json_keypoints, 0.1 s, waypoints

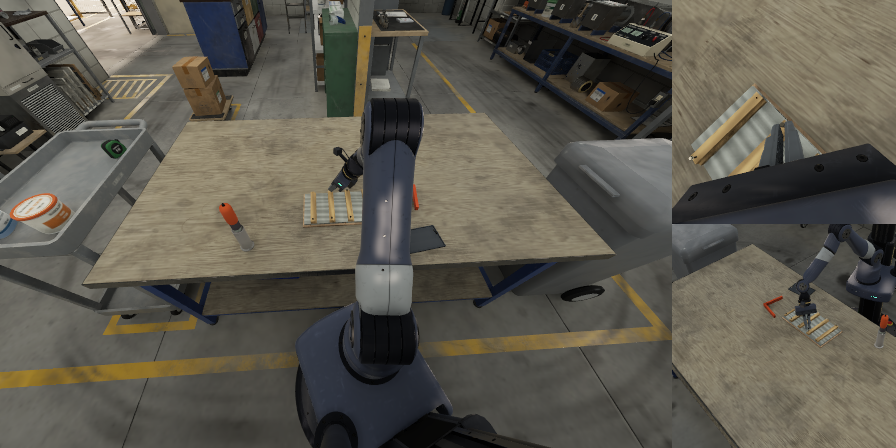R 616 -143 58, 44 35 -83, 63 -78 0, 6. Base. Camera 9 121 688, 55 -25 -80, -42 -91 0
{"arm": {"points": [563.6, -185.5, 157.7, 607.9, -133.0, 58.4, 624.3, -153.3, 58.4]}, "base": [0.0, 0.0, 0.000]}

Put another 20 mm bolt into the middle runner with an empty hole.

{"arm": {"points": [563.5, -184.5, 153.1, 609.6, -134.5, 53.7, 622.2, -150.0, 53.8]}, "base": [-0.4, -1.0, 0.000]}
